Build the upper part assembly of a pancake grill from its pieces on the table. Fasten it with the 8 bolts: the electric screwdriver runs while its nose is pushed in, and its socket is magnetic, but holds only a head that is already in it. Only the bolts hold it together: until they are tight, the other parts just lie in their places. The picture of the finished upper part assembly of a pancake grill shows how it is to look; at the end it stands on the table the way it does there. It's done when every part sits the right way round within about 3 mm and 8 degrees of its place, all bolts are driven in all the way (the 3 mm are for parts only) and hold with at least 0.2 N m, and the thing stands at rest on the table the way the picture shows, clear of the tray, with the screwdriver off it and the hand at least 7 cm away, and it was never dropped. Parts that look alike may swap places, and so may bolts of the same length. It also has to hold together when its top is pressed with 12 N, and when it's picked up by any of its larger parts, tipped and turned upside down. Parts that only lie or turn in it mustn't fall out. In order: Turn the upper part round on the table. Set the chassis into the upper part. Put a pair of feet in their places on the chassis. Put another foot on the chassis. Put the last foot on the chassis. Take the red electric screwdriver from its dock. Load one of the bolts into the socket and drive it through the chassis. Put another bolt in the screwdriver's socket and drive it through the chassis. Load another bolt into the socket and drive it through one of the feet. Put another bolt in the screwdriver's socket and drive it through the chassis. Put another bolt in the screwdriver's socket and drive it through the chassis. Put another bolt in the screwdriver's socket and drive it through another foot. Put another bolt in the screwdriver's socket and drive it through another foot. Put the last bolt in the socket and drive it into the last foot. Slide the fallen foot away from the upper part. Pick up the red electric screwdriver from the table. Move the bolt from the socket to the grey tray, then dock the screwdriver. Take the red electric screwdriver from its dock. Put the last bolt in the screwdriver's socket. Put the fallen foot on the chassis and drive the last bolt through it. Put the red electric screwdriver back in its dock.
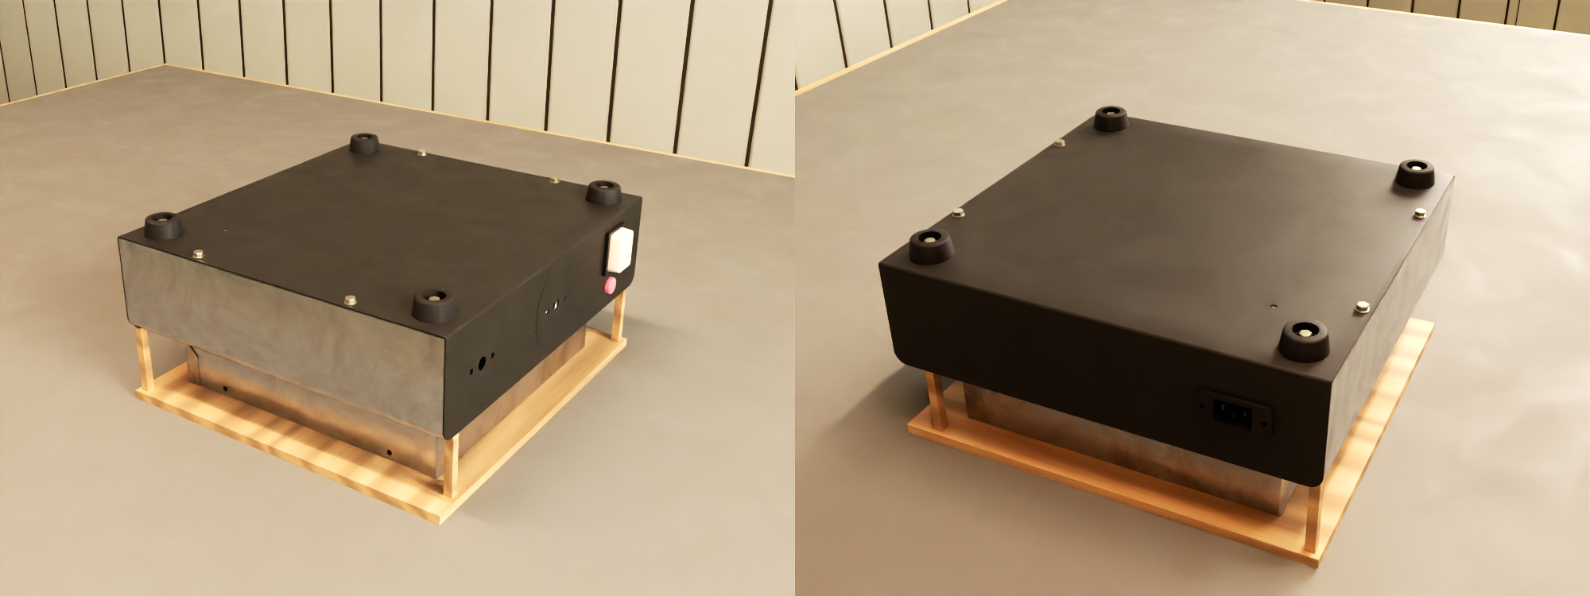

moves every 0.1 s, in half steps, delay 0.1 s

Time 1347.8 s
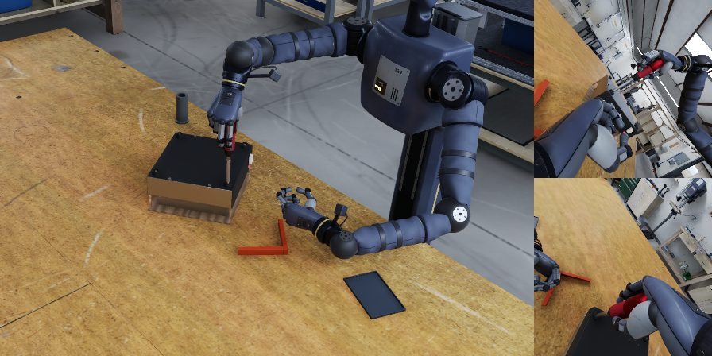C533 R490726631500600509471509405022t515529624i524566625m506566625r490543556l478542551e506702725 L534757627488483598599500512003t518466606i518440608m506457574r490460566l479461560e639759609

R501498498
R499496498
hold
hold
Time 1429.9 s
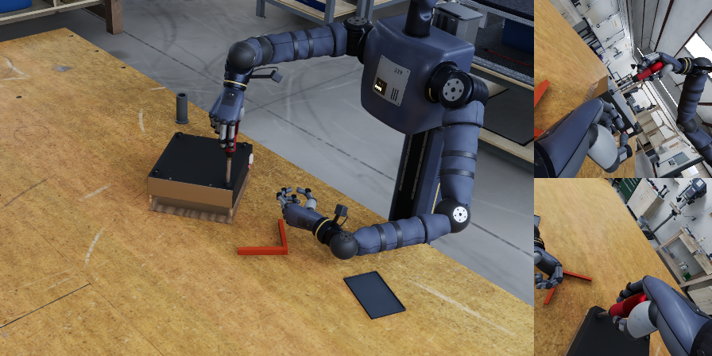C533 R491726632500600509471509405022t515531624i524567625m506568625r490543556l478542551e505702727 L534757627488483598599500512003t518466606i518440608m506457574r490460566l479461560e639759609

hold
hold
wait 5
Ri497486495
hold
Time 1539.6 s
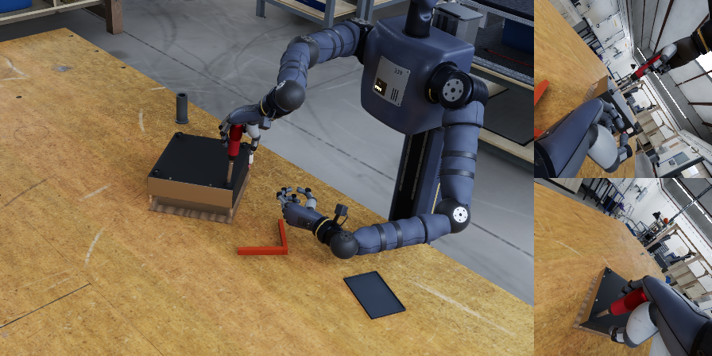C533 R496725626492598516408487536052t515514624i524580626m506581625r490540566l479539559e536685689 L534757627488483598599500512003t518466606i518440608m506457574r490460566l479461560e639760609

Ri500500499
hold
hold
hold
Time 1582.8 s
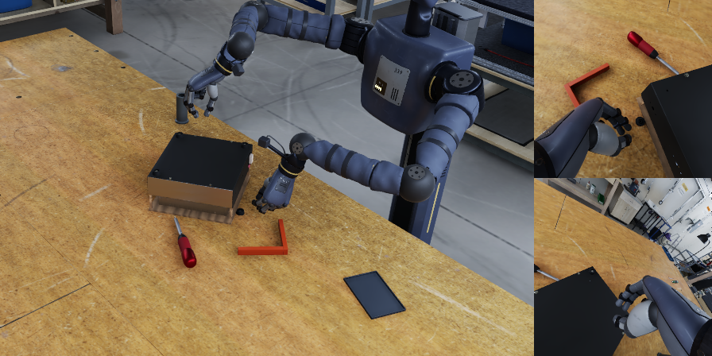C533 R468727671499600500401499484014t515532624i523561625m506561625r490540566l479539559e500686756 L511777639461574555517447583004t515463624i524445625m506444626r490460566l479461559e606728597

L465508505
L461510506
L464510504
L470510502e477496516
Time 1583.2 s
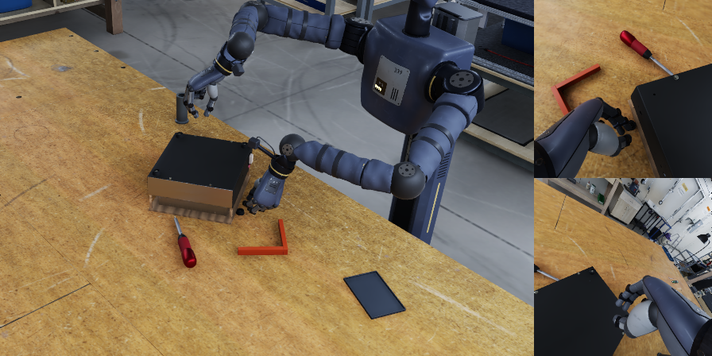C533 R468727671499600500401499484014t515532624i523561625m506561625r490540566l479539559e500686756 L504779640461574555517447583003t515463624i524445625m506444626r490460566l479461559e601729601

L481512501
L489512501
L494512500
L496510501
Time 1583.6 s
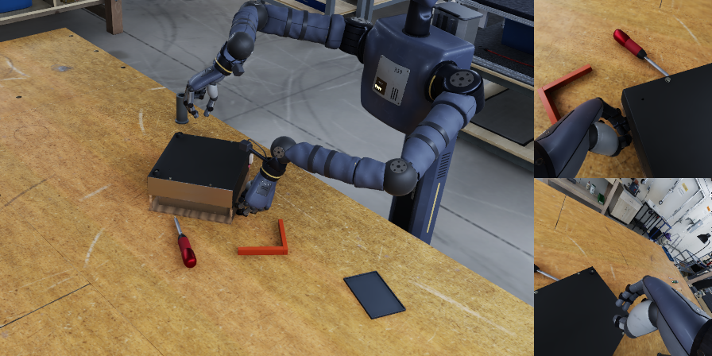C533 R468727671499600500401499484014t515532624i523561625m506561625r490540566l479539559e500686756 L499781640461574555517447583003t515463624i524445625m506444626r490460566l479461559e597729604

L499510502
L499510502
hold
L501508504
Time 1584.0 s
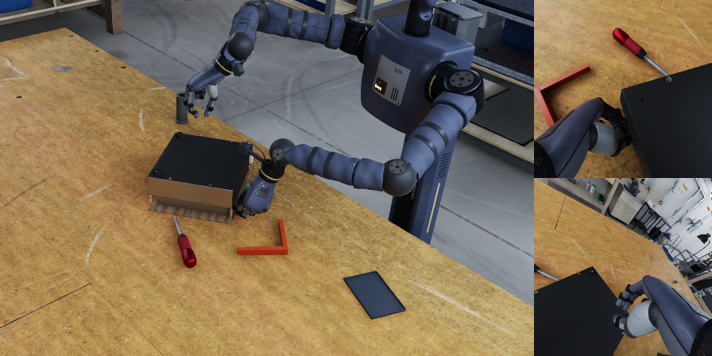C533 R468727671499600500401499484014t515532624i523561625m506561625r490540566l479539559e500686756 L498783640461574554517448583002t515463624i524445625m506446624r490460566l479461559e597730605

Lm500497501
Lm500496502
Lm501495502
hold
Lm501494503
Lm500494503
hold
Lm500493503
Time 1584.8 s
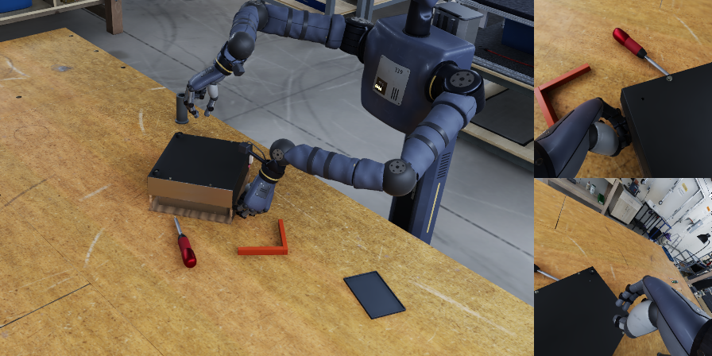C533 R468727671499600500401499484014t515532624i523561625m506561625r490540566l479539559e500686756 L499783640461574554517448584002t515463624i524445625m507446624r490460566l479461559e597730605

hold
hold
Lm500492504
L499508502
hold
Lm500492504
Lm500491504
Lm501491504
hold
Lm501490504
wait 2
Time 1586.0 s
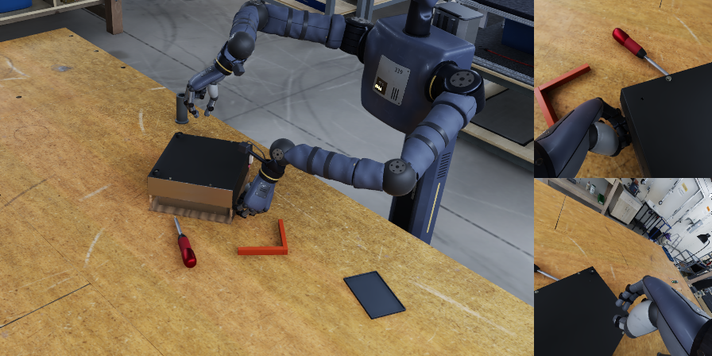C533 R468727671499600500401499484014t515532624i523561625m506561625r490540566l479539559e500686756 L498783640461574554517448583003t515463624i524445625m506446625r490460566l479461559e596730605

Lm501489504
hold
hold
Lm501489504
Lm501488504
hold
Lm500488505
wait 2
Lm501488505
hold
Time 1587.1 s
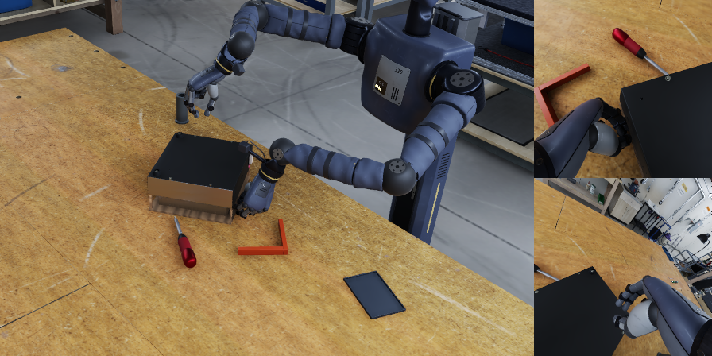C533 R468727671499600500401499484014t515532624i523561625m506561625r490540566l479539559e500686756 L498782640461574554517448583003t515463624i524445625m506445625r490460566l479461559e596730605

hold
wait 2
L502510501
L504510499
L509510498m501488505
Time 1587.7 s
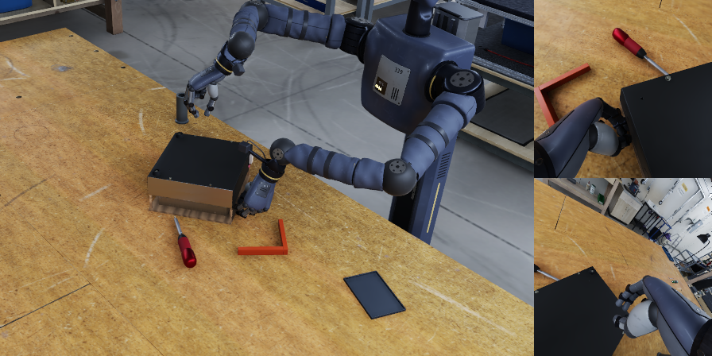C533 R468727671499600500401499484014t515532624i523561625m506561625r490540566l479539559e500686756 L499782640461574555517448583003t515463624i524445625m506444625r490460566l479461559e597730605

L511510497
L516512496
L518514495m500489504
L520514495
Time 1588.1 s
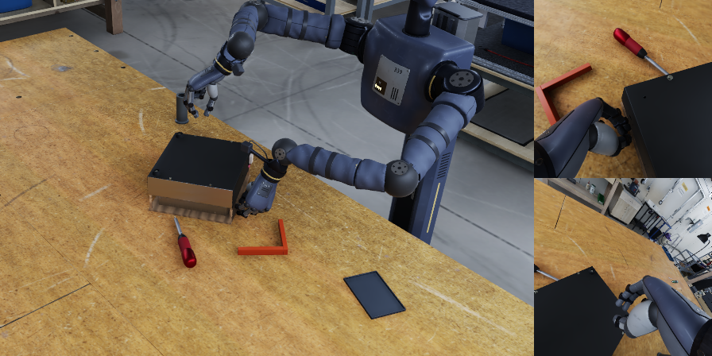C533 R468727671499600500401499484014t515532624i523561625m506561625r490540566l479539559e500686756 L500782640460573555517447583004t515463624i524445625m507443626r490460566l479461559e598730604

L522514496m499490503
L522516496m499490503
L520518495m499490503
L519518497
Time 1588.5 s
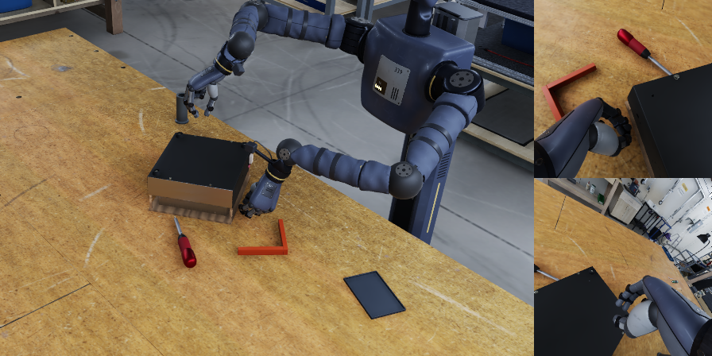C533 R468727671499600500401499484014t515532624i523561625m506561625r490540566l479539559e500686756 L503782639460574554517448583003t515462624i524445625m507443626r490460566l479461559e600730602

L515516498i500498501m499491503
Li500496501m500492503
Li500496501
L511516499i500495501m500493502
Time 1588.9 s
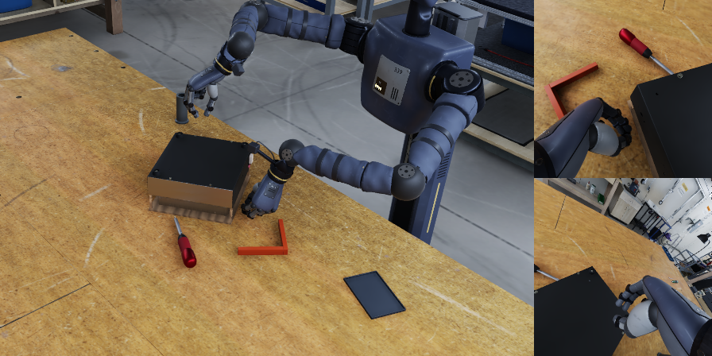C533 R468727671499600500401499484014t515532624i523561625m506561625r490540566l479539559e500686756 L504782639459573555518448583003t515462624i524447624m506442626r490460566l479461559e602731601

Li500494502m500494502
Lm500495502
Li500493503
Lm500496501
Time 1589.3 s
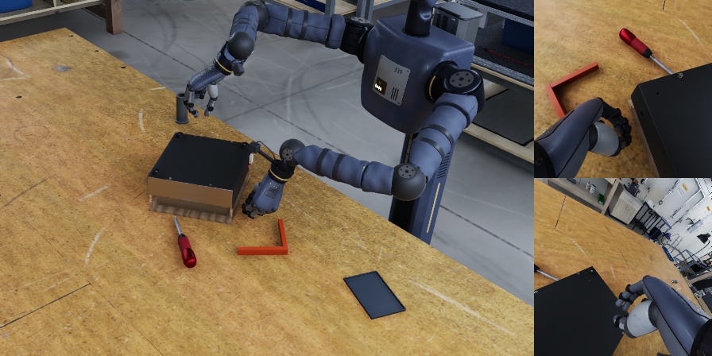C533 R468727671499600500401499484014t515532624i523561625m506561625r490540566l479539559e500686756 L504781639459573555518448583003t515462624i523447624m506441627r490460566l479461559e602731601

L507518498i500492503m500497501
hold
Li500491503m500498501
Li501490503
Li501489503m500499500
